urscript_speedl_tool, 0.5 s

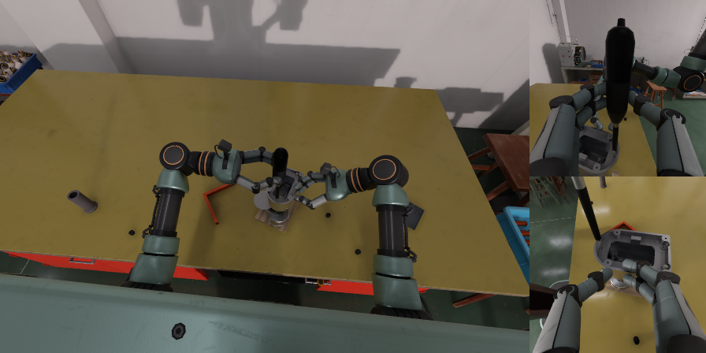R 102 593 324, -76 64 14, 18 0 98, 14, tips 0 -16 145, 12 15 147, -12 15 146. L 27 462 307, 99 3 -13, -13 1 -99, 23, tips 0 20 145, 12 -20 146, -12 -20 146. Base. Camera 799, 0 84 54, 100 0 0

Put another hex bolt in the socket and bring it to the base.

speedl(in_tool([0.000, 0.000, 0.000, 0.00, 0.00, 0.00]), a=5) # right
rq_move(227) # right
set_thumb([0.000, 0.000, 0.000]) # right
set_index([0.000, 0.000, 0.000]) # right
set_middle([0.000, 0.000, 0.000]) # right
speedl(in_tool([0.000, 0.000, 0.000, 0.00, 0.00, 0.00]), a=5) # left
rq_move(239) # left
set_thumb([0.000, 0.000, 0.000]) # left
set_index([0.000, 0.000, 0.000]) # left
set_middle([0.000, 0.000, 0.000]) # left
set_base([0.000, 0.000, 0.000])
